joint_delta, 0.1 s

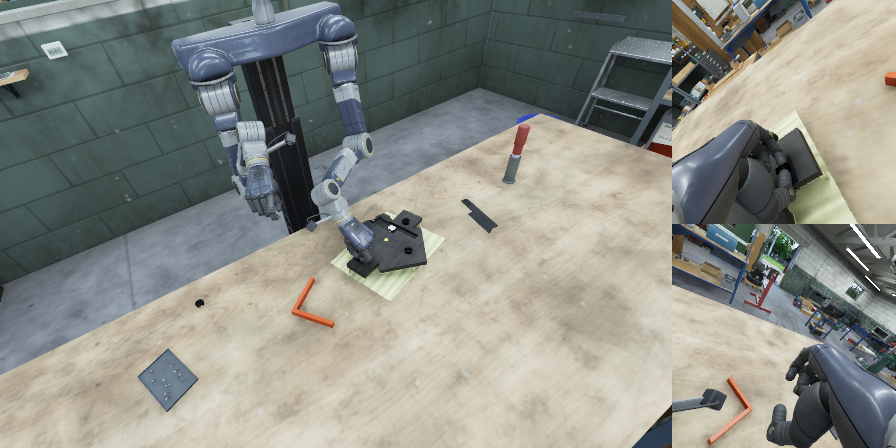R joints 19 9 -24 134 -17 -90 26, 442 -230 278, 32 0 -95, 86 -42 29, 20, tips 17 22 106, 17 71 108, 6 43 74, -10 40 66, -22 39 59. L joints -21 32 -33 64 -21 -77 72, 529 -45 52, 6 2 -100, -95 -30 -6, 0, tips 17 -35 106, 19 -55 107, 7 -45 64, -10 -42 57, -22 -41 52. Torso joints 631. Base. Camera 1101 -364 829, -67 30 -68, 51 85 -12

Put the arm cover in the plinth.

R500501500499500500500500t500500500i500500500m500500500r500500500l500500500 L505497501505499502495500t501497499i501504498r500500500l501500500 B500500500
